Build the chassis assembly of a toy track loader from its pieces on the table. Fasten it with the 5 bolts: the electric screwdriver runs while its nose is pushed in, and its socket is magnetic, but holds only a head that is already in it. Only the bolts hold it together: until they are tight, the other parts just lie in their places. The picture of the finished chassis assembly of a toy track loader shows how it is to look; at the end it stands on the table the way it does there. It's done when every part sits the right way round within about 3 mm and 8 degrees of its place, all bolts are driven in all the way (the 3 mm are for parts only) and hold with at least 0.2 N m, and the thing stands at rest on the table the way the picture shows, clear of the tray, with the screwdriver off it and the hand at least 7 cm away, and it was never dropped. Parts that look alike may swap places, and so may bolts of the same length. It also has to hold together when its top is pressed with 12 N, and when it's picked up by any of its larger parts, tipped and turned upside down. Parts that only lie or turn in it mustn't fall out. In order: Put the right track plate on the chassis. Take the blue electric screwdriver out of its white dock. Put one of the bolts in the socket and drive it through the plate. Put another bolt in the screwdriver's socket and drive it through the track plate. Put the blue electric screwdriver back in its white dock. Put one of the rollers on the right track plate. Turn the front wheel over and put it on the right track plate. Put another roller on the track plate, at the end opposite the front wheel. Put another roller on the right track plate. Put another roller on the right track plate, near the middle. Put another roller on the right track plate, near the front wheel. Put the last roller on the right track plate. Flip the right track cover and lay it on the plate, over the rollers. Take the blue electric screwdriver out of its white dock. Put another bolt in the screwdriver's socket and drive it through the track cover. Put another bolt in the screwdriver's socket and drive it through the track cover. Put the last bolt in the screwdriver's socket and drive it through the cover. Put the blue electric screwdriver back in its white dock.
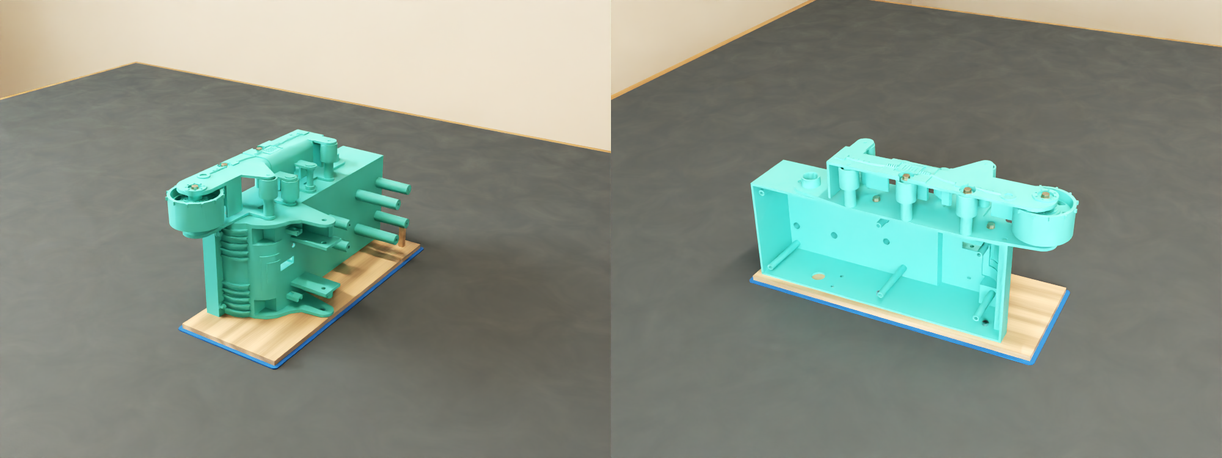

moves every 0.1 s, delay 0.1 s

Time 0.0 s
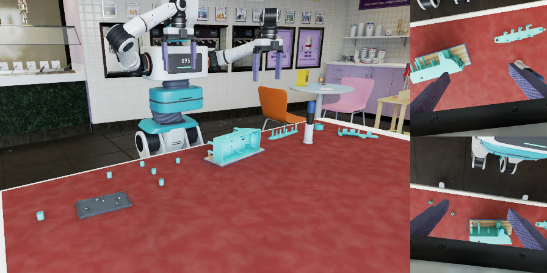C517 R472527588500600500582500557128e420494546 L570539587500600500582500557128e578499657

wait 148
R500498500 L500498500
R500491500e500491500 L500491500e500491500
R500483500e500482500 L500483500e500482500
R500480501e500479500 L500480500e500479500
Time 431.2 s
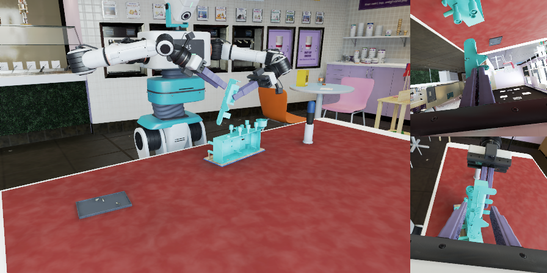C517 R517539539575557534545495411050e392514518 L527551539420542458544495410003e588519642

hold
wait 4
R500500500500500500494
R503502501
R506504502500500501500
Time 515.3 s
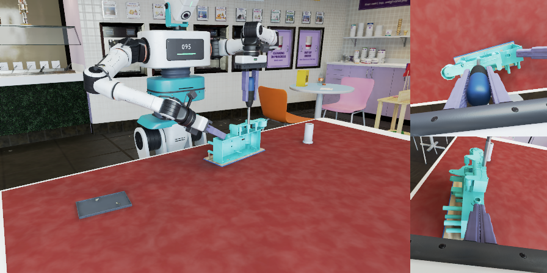C517 R518587530571551549557498418000e403531519 L545555548500600500418500443034e576496616

R498507500 L500497499
R498504500 L500495499
R498502500 L500492499
R498500500 L500490499
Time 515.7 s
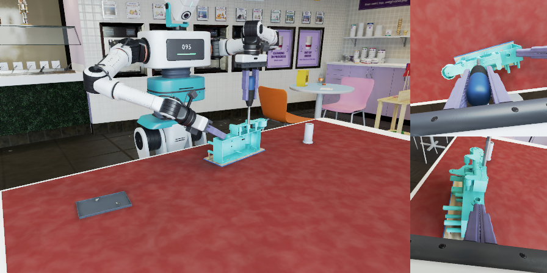C517 R518587530570552549558499418000e402530519 L545554548499600501418500443034e576496616

R498498500 L500494500
R500497500 L500498500
R500498500
hold
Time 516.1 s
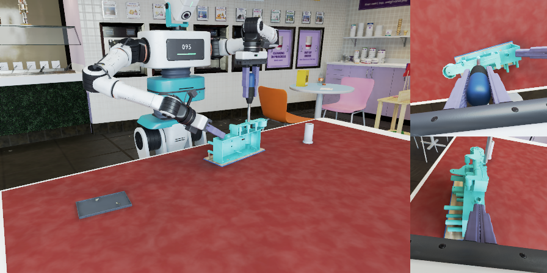C517 R518587529569553548558499418000e402529518 L545551548499600500418500443034e576494616

hold
hold
hold
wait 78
R500498500 L500497500
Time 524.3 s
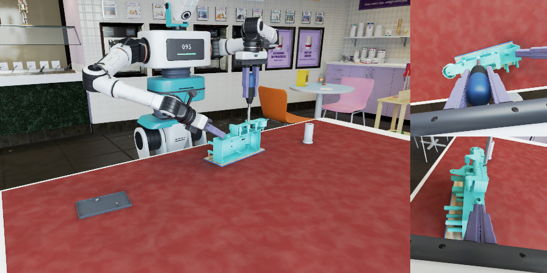C517 R518587530569553548558499418000e402529518 L545551548499600500418500443034e576494615

R500496500 L500496500
R498493499501501501500 L500494500
R496490498501502503500 L500494500
R491487493503504505500 L500493500
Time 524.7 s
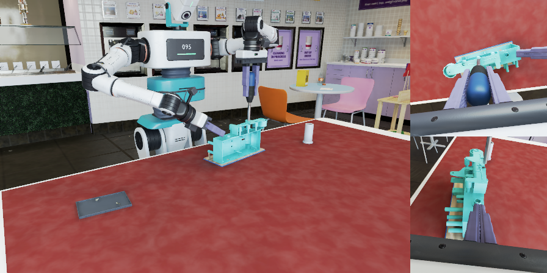C517 R517584529569554548557501418000e401528518 L545550548499600500418500443034e576494615

R485484488505506508500 L500493501
R477484484506508512500 L500494501
R470487480507511515510 L500496501
R464491476509514517500 L500497500
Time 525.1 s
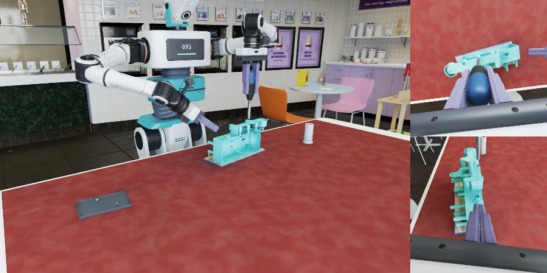C517 R511578524566559545549512413000e397521517 L545548548499600500418500443034e576493616

R459495472510515519500
R456498470509516519500e484481504
R455501469508518519500
R455502470508518518500
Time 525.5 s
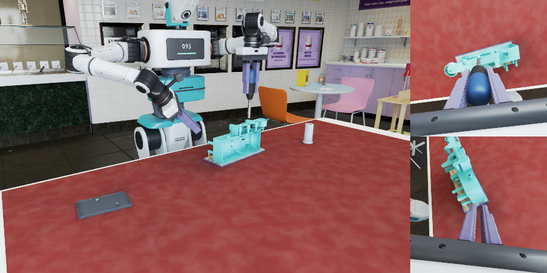C517 R491576510557572539516536408010e388513519 L545547548499600500418500443034e576492616

R454503470508518518500
R455502470507519518500
R456502470505520517500
R456502469504521517500
